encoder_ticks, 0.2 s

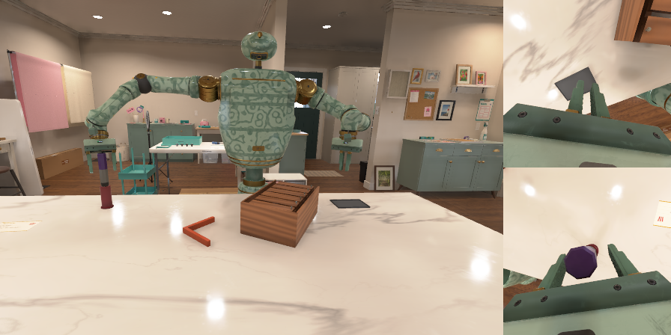R joints 54 100 -90 77 153 -49 -63, 302 -654 165, 38 19 -91, 44 -90 0, 72. L joints 32 60 -35 118 106 -122 44, 379 329 188, 0 -1 -100, -64 -77 1, 13. Torso joints 386. Base. Camera 1358 -163 417, -97 11 -23, 10 99 2
2663,3181,1019,2923,3783,1490,1327,72,2410,2730,1649,3396,3259,658,2553,13,386,0,0,2048

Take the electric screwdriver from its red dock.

2661,3172,1022,2922,3774,1498,1335,72,2410,2730,1649,3396,3260,658,2553,13,386,0,0,2048
